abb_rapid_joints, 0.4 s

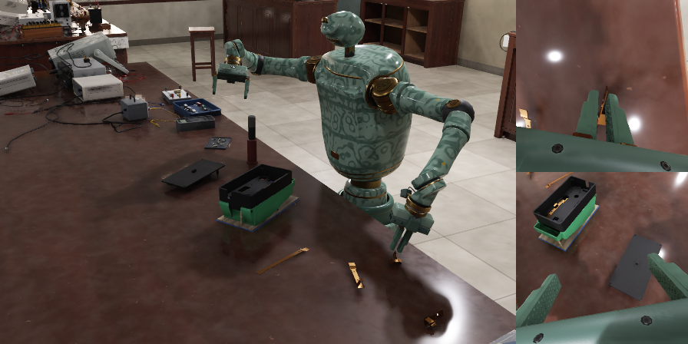R joints 92 65 -58 116 123 -73 -1, 524 -186 308, 38 66 -64, 91 -37 16, 110. L joints 67 99 -85 75 142 -62 -142, 363 664 33, 29 -17 -94, -82 47 -33, 11. Torso joints 229. Base. Camera 1318 1799 843, -39 -84 -37, -91 42 -1
T_ROB_R: MoveAbsJ [91.7,64.9,-57.7,116.5,123.5,-73.5,-0.5], vmax, fine, tool0;
T_ROB_R: g_MoveTo 110.0;
T_ROB_L: MoveAbsJ [66.5,98.6,-85.0,74.6,141.7,-61.9,-141.7], vmax, fine, tool0;
T_ROB_L: g_MoveTo 10.7;
Set_torso [229.1];
Set_base [0.0,0.0,0.0];

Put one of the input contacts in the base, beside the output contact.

T_ROB_L: MoveAbsJ [65.9,97.4,-86.5,73.8,142.2,-59.6,-143.6], vmax, fine, tool0;
